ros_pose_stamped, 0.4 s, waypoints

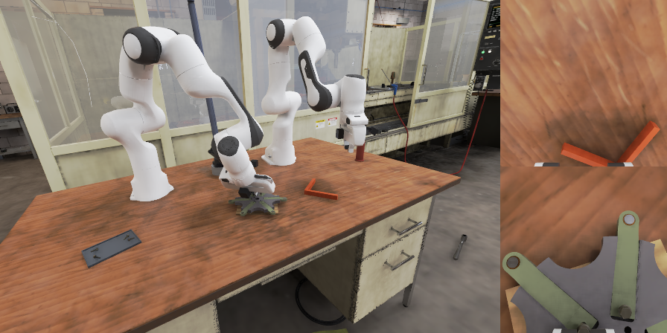R 390 -18 49, -35 42 -84, 77 64 0, 8. L 480 402 170, 0 0 -100, 87 -49 0, 30. Camera 1143 -393 473, -84 42 -35, 47 88 -6
right_pose: {position: {x: 0.3897, y: -0.0177, z: 0.0486}, orientation: {x: -0.405, y: -0.868, z: -0.123, w: 0.259}}
right_gripper: {position: 0.0084}
left_pose: {position: {x: 0.4799, y: 0.4015, z: 0.1704}, orientation: {x: 0.864, y: 0.504, z: 0.002, w: 0.000}}
left_gripper: {position: 0.0305}

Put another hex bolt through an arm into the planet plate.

right_pose: {position: {x: 0.3917, y: -0.0182, z: 0.0471}, orientation: {x: -0.404, y: -0.869, z: -0.123, w: 0.259}}
right_gripper: {position: 0.0000}
left_pose: {position: {x: 0.4800, y: 0.4014, z: 0.1704}, orientation: {x: 0.864, y: 0.504, z: 0.002, w: 0.000}}
